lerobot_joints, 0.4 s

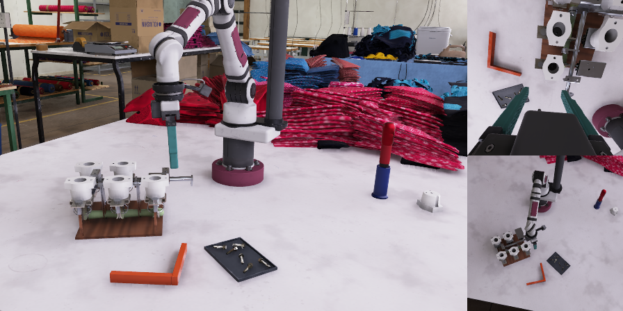R joints -2 27 92 -18 73 36, 414 23 187, -3 4 -100, -82 -57 1, 68. Camera 1215 547 495, -87 -40 -30, -43 90 3
{"j1.pos": -1.7, "j2.pos": 27.3, "j3.pos": 92.3, "j4.pos": -17.8, "j5.pos": 73.4, "j6.pos": 35.6, "grip.pos": 84}

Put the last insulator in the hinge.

{"j1.pos": -11.3, "j2.pos": 29.9, "j3.pos": 94.0, "j4.pos": -9.4, "j5.pos": 73.3, "j6.pos": 39.3, "grip.pos": 88}
